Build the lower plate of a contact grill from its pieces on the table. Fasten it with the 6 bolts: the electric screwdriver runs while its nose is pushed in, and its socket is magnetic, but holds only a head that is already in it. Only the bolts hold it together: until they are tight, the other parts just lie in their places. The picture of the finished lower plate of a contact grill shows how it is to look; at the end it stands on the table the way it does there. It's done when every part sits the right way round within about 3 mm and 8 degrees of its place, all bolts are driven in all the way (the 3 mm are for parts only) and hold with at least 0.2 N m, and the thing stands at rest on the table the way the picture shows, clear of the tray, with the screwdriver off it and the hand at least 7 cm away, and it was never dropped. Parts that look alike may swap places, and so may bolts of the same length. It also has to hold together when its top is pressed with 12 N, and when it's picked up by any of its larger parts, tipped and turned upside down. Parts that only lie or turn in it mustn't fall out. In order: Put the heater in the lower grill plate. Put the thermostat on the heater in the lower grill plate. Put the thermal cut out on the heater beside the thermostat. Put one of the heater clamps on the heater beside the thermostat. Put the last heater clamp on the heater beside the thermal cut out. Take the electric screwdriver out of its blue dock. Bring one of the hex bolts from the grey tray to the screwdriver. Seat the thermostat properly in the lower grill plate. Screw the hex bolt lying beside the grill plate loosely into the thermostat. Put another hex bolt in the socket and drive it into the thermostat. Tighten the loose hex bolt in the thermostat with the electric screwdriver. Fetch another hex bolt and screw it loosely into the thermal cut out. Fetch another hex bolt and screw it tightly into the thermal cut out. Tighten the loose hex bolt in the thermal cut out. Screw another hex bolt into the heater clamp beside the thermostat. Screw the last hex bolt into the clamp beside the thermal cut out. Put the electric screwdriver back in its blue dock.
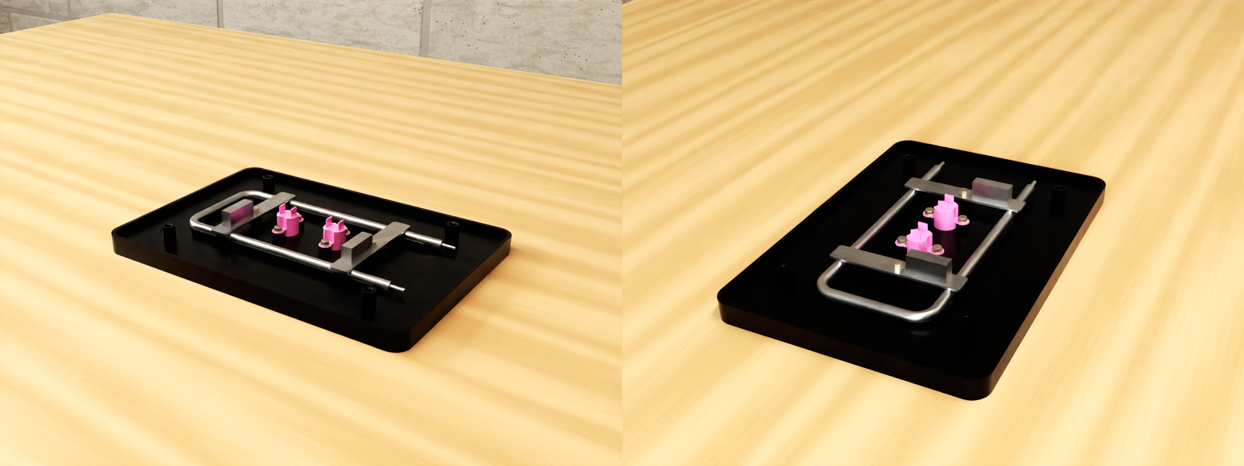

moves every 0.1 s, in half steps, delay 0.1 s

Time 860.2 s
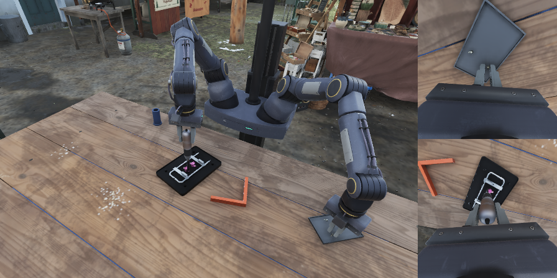C539 R483635413500600501401500517035e478559490 L607675347500600500561500421011e613582417

hold
hold
hold
hold
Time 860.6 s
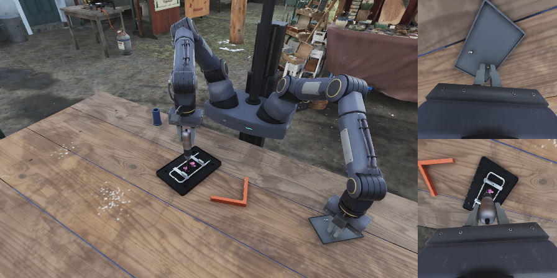C539 R483635413500600501401500517035e478559490 L607675347500600500561500421011e613582417

hold
hold
hold
hold
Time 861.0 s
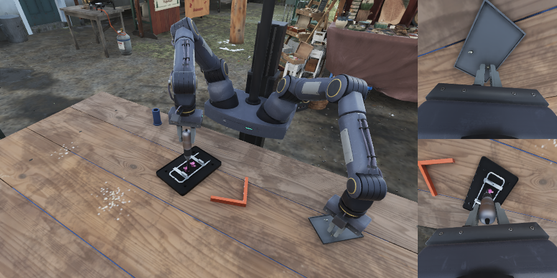C539 R483635413500600501401500517035e478559490 L607675347500600500561500421011e613582417

hold
hold
hold
hold
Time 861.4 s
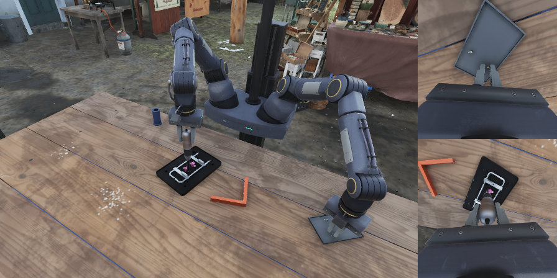C539 R483635413500600501401500517035e478559490 L607675347500600500561500421011e613582417

hold
hold
hold
hold
hold
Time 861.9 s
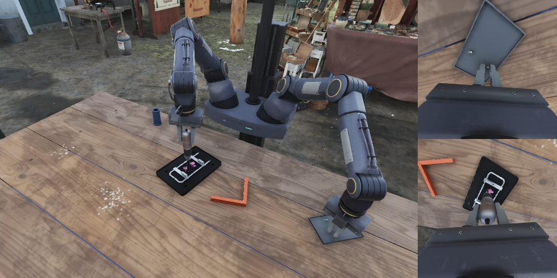C539 R483635413500600501401500517035e478559490 L607675347500600500561500421011e613582417

hold
hold
hold
hold
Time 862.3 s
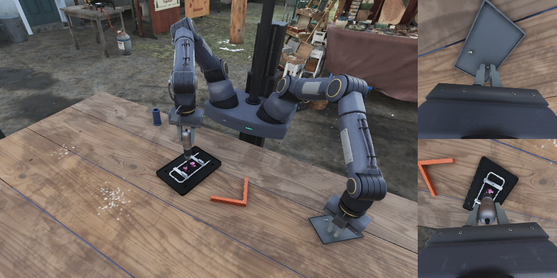C539 R483635413500600501401500517035e478559490 L607675347500600500561500421011e613582417

hold
hold
hold
hold
